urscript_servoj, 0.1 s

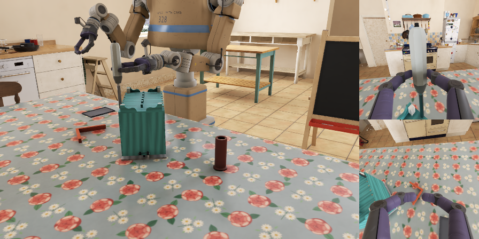R joints 31 -2 -18 111 30 -101 82, 525 -172 336, 64 20 -75, 8 -98 -19, 9, tips 0 -13 130, 0 13 130. L joints 15 -6 -2 91 -4 -18 86, 625 211 322, 99 -11 -3, -11 -99 0, 23, tips 0 21 145, 0 -19 146. Torso joints 605. Base. Camera 1268 1015 494, -72 -61 -33, -64 77 -1
servoj([0.5475, -0.0405, -0.3192, 1.9460, 0.5319, -1.7685, 1.4249]) # right
rq_move(236) # right
set_thumb([0.000, -0.013, 0.130]) # right
set_index([0.000, 0.013, 0.130]) # right
servoj([0.2653, -0.0961, -0.0266, 1.5807, -0.0649, -0.3128, 1.5028]) # left
rq_move(208) # left
set_thumb([0.000, 0.021, 0.145]) # left
set_index([0.000, -0.019, 0.146]) # left
set_torso([0.605])
set_base([0.000, 0.000, 0.0000])

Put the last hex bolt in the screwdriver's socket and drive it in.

servoj([0.5481, -0.0401, -0.3201, 1.9459, 0.5318, -1.7685, 1.4258]) # right
set_index([0.000, 0.012, 0.130]) # right
servoj([0.2628, -0.0913, -0.0246, 1.5694, -0.0724, -0.3091, 1.5079]) # left
rq_move(238) # left
set_thumb([0.000, -0.007, 0.132]) # left
set_index([0.000, 0.019, 0.125]) # left
